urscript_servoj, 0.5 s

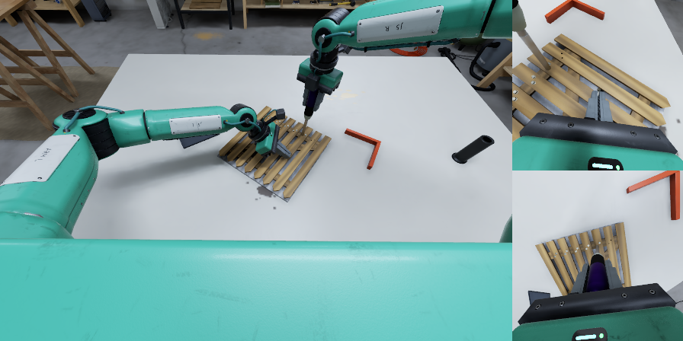R joints 113 29 -125 91 -69 67 92, 634 -169 170, 0 -1 -100, -64 -77 1, 29. L joints 70 22 -93 91 -79 42 -45, 536 -101 36, -12 -70 -70, -99 17 -1, 2. Torso joints 590. Base. Camera 122 0 606, 52 0 -85, 1 -100 0
servoj([1.9645, 0.4988, -2.1851, 1.5903, -1.2103, 1.1741, 1.6059]) # right
rq_move(187) # right
servoj([1.2150, 0.3861, -1.6306, 1.5877, -1.3782, 0.7333, -0.7805]) # left
rq_move(251) # left
set_torso([0.590])
set_base([0.000, 0.000, 0.0000])

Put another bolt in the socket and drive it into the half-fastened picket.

servoj([1.9574, 0.4973, -2.1907, 1.5924, -1.2206, 1.1619, 1.6116]) # right
rq_move(255) # right
servoj([1.2148, 0.3835, -1.6343, 1.5828, -1.3793, 0.7376, -0.7802]) # left
rq_move(255) # left
set_base([0.000, 0.000, 0.0002])
